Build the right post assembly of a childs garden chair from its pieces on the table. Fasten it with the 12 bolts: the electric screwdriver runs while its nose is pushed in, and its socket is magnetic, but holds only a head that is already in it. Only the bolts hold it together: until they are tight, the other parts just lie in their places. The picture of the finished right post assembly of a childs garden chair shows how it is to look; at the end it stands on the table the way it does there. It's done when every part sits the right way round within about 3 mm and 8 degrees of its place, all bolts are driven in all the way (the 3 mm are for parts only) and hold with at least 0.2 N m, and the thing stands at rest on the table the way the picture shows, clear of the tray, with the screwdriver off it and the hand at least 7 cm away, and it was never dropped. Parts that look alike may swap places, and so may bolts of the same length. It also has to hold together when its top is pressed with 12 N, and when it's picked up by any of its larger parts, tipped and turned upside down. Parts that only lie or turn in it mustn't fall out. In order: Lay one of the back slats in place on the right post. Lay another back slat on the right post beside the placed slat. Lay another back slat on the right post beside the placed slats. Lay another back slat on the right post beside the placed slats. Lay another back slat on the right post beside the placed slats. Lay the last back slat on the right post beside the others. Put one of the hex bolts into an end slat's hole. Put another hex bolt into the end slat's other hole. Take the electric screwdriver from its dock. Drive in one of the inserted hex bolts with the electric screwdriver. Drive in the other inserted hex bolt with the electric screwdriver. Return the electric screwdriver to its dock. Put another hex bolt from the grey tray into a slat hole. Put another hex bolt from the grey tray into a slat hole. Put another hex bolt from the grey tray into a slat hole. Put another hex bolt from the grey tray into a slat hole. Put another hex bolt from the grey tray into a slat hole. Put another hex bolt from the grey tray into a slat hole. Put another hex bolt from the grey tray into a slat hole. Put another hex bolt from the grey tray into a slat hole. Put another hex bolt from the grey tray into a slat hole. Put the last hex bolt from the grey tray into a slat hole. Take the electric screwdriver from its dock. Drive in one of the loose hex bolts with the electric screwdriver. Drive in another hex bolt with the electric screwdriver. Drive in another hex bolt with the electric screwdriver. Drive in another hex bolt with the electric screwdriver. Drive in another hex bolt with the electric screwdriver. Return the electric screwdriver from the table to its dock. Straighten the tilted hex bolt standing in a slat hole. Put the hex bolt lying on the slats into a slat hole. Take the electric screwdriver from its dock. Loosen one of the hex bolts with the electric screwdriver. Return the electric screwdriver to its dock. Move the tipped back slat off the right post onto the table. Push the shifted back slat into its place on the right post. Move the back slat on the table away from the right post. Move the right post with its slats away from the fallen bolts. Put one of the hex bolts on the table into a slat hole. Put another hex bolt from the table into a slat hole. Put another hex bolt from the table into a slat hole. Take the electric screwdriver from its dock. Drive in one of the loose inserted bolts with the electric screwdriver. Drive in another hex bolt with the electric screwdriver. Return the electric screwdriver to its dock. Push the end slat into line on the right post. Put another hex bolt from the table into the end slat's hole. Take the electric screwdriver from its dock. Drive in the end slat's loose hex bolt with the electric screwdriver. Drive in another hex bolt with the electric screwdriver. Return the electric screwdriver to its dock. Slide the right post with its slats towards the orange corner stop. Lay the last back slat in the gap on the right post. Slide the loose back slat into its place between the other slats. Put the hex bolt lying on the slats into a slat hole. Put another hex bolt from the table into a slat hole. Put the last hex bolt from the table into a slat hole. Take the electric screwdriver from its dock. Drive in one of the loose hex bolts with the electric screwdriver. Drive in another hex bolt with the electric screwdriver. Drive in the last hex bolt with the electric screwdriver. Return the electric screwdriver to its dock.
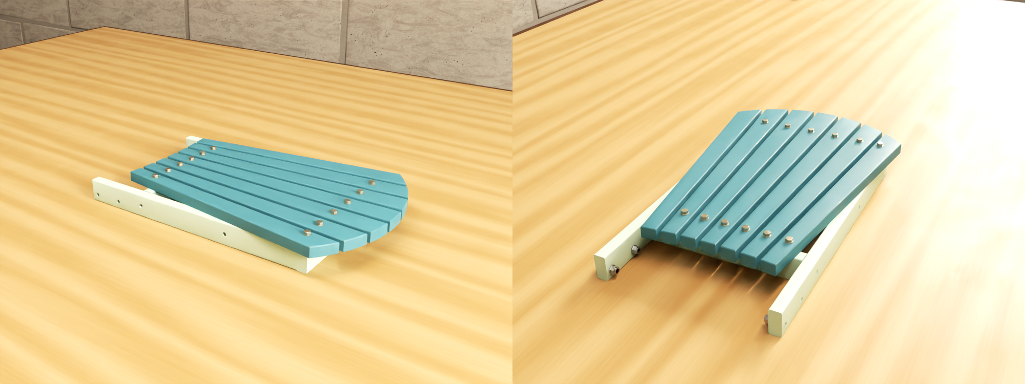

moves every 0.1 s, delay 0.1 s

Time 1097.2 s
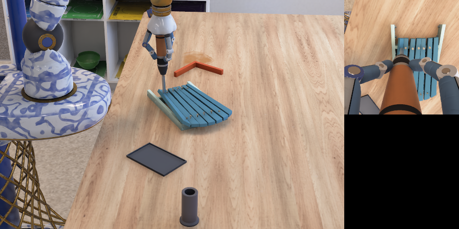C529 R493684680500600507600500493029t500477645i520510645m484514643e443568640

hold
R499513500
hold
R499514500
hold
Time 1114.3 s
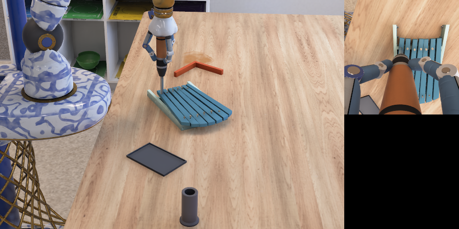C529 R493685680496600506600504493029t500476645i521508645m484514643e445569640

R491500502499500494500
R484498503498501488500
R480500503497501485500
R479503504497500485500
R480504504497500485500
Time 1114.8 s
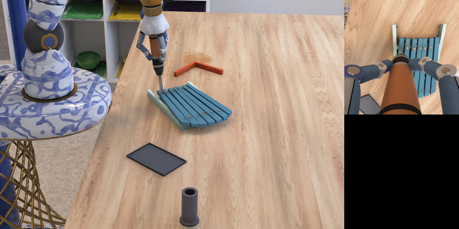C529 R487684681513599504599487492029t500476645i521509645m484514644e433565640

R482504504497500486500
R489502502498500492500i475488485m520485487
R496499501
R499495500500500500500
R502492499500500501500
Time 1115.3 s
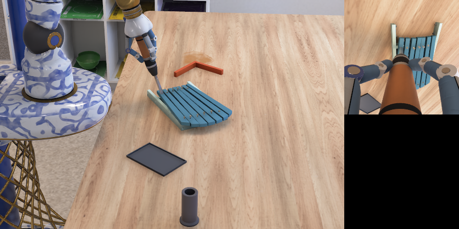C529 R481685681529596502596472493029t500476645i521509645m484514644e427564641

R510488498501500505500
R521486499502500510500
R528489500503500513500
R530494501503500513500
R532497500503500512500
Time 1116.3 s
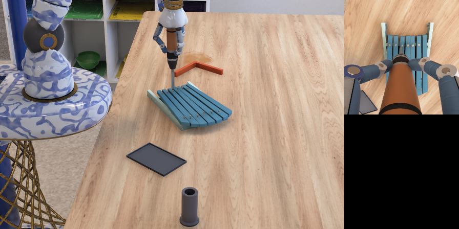C529 R502680683497600506600504493029t500476645i521509645m484514644e448571642

hold
hold
hold
hold
hold
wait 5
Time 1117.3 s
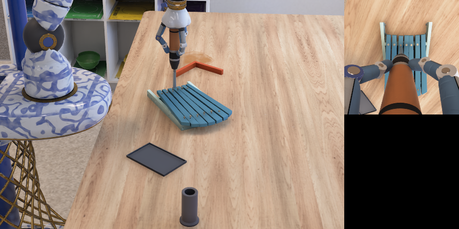C529 R503680683496600507600504493029t500476646i521509645m484514644e448571642

hold
Rm520485486
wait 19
Rt500520491
hold
hold
hold
R499499501
R497501504m521485486
R496502505
R497502504
R499501502
R500501500
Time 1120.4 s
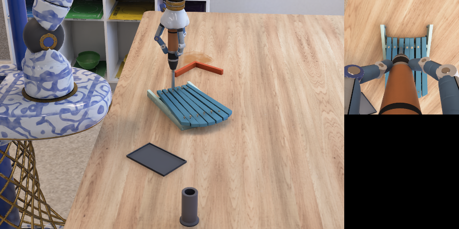C529 R502681684496600507600504493029t500476646i521509645m484514644e449571643

hold
R500500499
hold
hold
hold
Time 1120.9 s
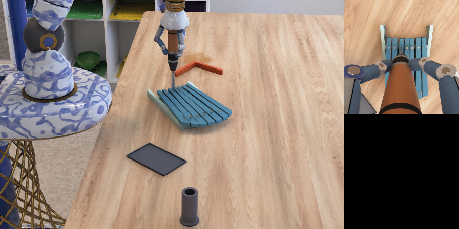C529 R502682684496600507600504493029t500476646i521509645m484514644e449571643

hold
hold
hold
hold
R500501500
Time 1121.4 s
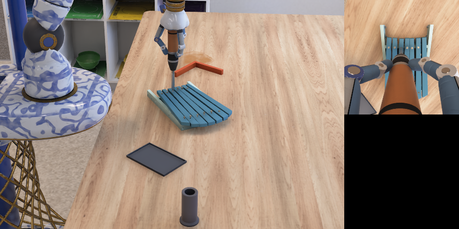C529 R502682684496600507600504493029t500476646i521509645m484514644e449571643

R500503500
R500505500
R500505500
hold
hold
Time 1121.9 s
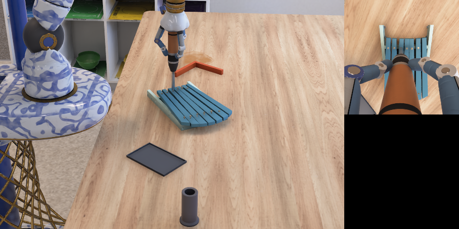C529 R502683684497600507600504493029t500476646i521508645m484514644e450572643

hold
R499502500
hold
hold
hold
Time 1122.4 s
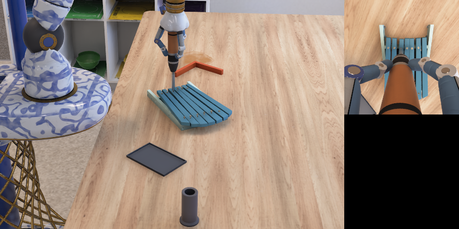C529 R502683684497600507600504493029t500476645i520509645m484514644e449572643

R500500500
R500498500m520484486
R500497500
R499496500
hold
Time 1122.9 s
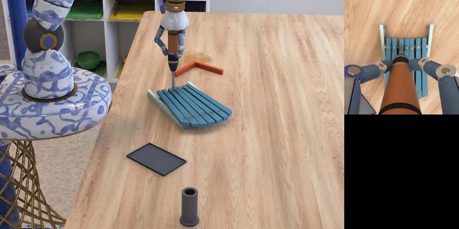C529 R502682684496600507600504493029t500476646i520509645m484514644e449572643

hold
hold
hold
hold
R500498499
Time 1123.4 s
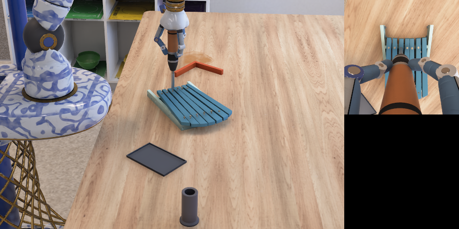C529 R502682684496600507600504493029t500476646i520509645m484514644e449571643

hold
hold
R500498500
hold
R500497500
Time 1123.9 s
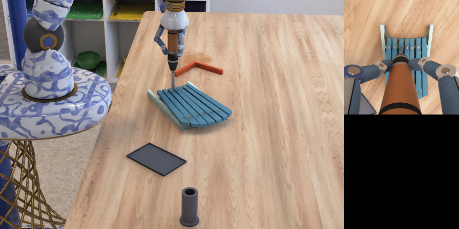C529 R502681684496600507600504493029t500476646i520509645m484514644e449571643

R500497500
hold
hold
hold
hold
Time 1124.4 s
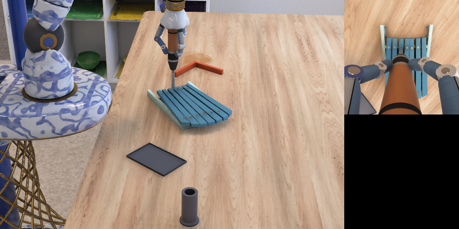C529 R502681684496600507600504493029t500476646i520509645m484514644e449571643

Ri476487485
hold
hold
hold
hold
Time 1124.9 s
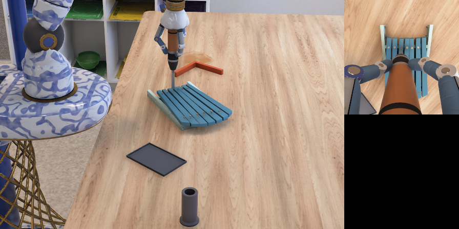C529 R502681684496600507600504493029t500476646i521508645m484514644e449571643

hold
hold
hold
hold
hold
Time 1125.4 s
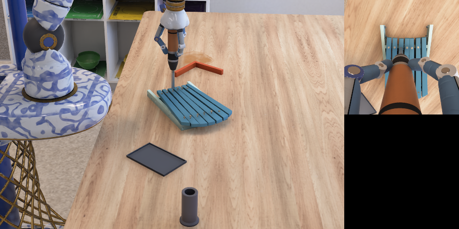C529 R502681684496600507600504493029t500476646i521508645m484514644e449571643

hold
hold
hold
hold
hold
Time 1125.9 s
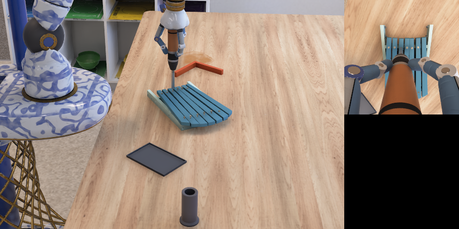C529 R502681684496600507600504493029t500476646i521508645m484514644e449571643

hold
hold
hold
hold
hold
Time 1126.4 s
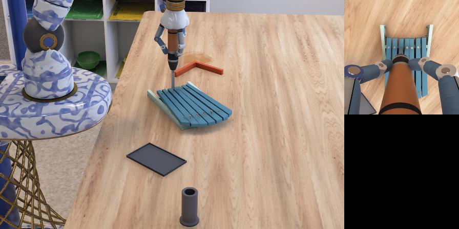C529 R502681684496600507600504493029t500476646i521508645m484514644e449571643

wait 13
Rm520484485
hold
hold
hold
hold
Rt499520490
Rt499520490
hold
hold
R499498500
R498498500
hold
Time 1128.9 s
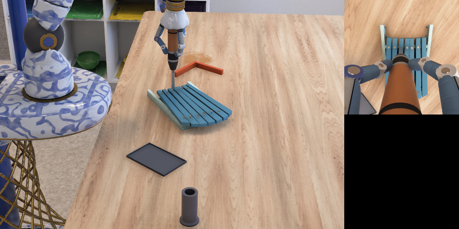C529 R502681684496600507600504493029t500476646i521508645m484514644e449571643

R499498500
hold
hold
hold
hold
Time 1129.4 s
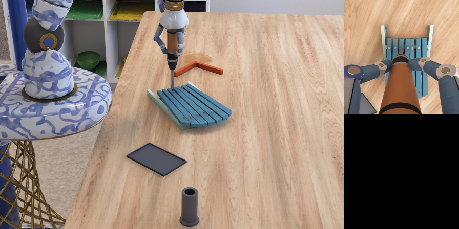C529 R501681684496600507600504493029t500476646i521508645m484514644e448571643

Ri475488485
hold
hold
hold
R500499500
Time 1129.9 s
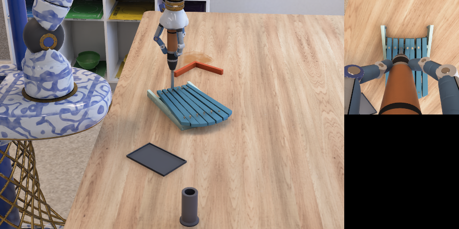C529 R501681684496600507600504493029t500476646i520509645m484514644e448571643

R500502500
R500504500
R499505499
R499506499
R500507500
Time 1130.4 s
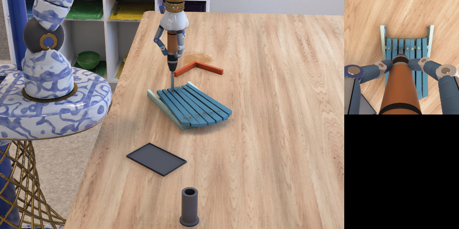C529 R501683684497600507600504493029t500476645i520509645m484514644e449572643

R500505500t499520491
R499504500t499520491
R499505499t499520491
R499506500t499519491m520483486
R499507500t499519491i476487485
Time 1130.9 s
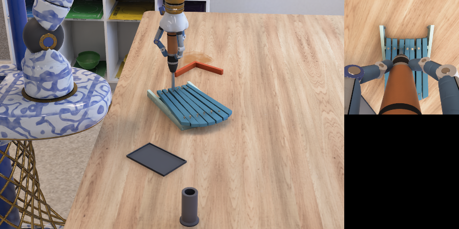C529 R501683684497600507600503493029t500476645i520509645m484514643e449572643

Rt499519491
Rt499519491
Rt500521490i475488486m520485488
Ri475489485
hold
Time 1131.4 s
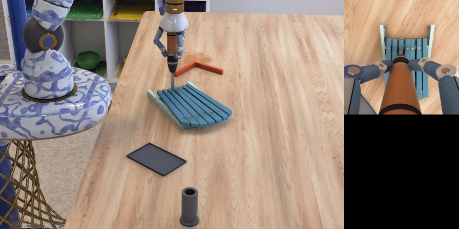C529 R501683684497600506600504493029t500476645i520509645m484514643e449572644

Rt500520490i475488485
hold
hold
R500505500m520484487
R499501500
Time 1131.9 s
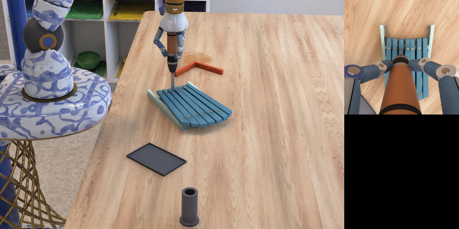C529 R501683684497600507600504493029t500476645i520509645m483514643e449572644

R499497500
R499494500
R500495500
hold
R500497500i476487485
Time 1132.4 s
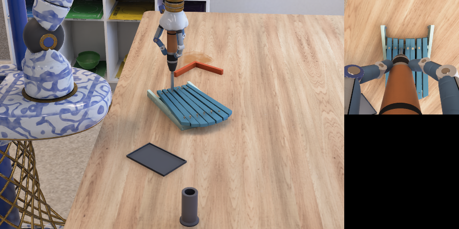C529 R501682684496600507600504493029t500476645i520509645m483514644e449571643

hold
hold
hold
hold
hold
